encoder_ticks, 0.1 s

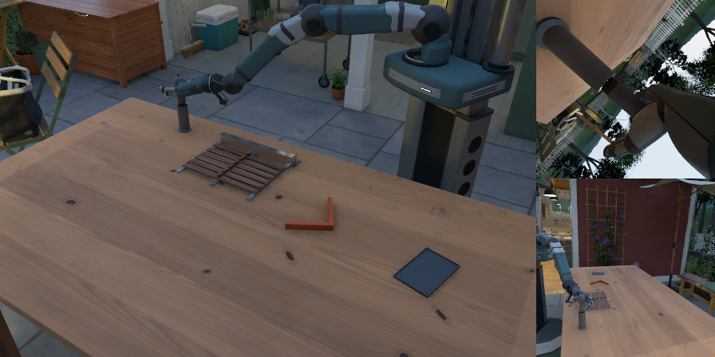R joints 43 84 51 -41 -90, 653 -607 167, 17 -98 -6, 98 17 -6, 77, tips 15 1 125, 21 91 125, 4 95 125. Torso joints 711. Base. Camera 1239 1015 880, -43 -71 -55, -85 52 -1
2541,3007,2631,1585,1018,77,15,1,125,21,91,125,4,95,125,711,0,0,2048

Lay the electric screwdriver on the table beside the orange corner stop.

2525,2929,2777,1552,1060,72,15,3,124,21,89,125,4,90,125,711,0,0,2048
